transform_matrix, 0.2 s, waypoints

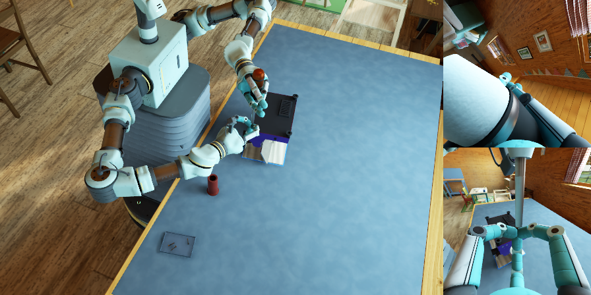R 493 -160 1111, 35 93 -11, 79 -36 -49, 0, tips 0 -8 132, 6 4 132, -7 4 131. L 540 -224 1282, 66 -75 1, 75 66 -1, 20, tips 0 -16 143, 14 -13 156, -16 -8 156. Base. Camera 718 -947 2034, -24 57 -79, 92 40 1
right matrix: 0.499 0.794 0.348 0.493 -0.084 -0.356 0.931 -0.160 0.863 -0.493 -0.111 1.111; gripper: 0.000; thumb: 0.000 -0.008 0.132; index: 0.006 0.004 0.132; middle: -0.007 0.004 0.131
left matrix: 0.000 0.752 0.659 0.540 -0.008 0.659 -0.752 -0.224 -1.000 -0.005 0.006 1.282; gripper: 0.020; thumb: 0.000 -0.016 0.143; index: 0.014 -0.013 0.156; middle: -0.016 -0.008 0.156
base: 0.000 0.000 0.000

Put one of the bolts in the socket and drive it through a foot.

right matrix: 0.499 0.794 0.348 0.492 -0.084 -0.356 0.931 -0.163 0.863 -0.493 -0.111 1.112; thumb: 0.000 -0.005 0.130; index: 0.002 0.001 0.129; middle: -0.003 0.002 0.129
left matrix: -0.003 0.696 0.718 0.544 0.002 0.718 -0.696 -0.221 -1.000 0.000 -0.003 1.283; gripper: 0.033; thumb: 0.001 -0.044 0.118; index: 0.011 0.001 0.154; middle: -0.016 0.007 0.153
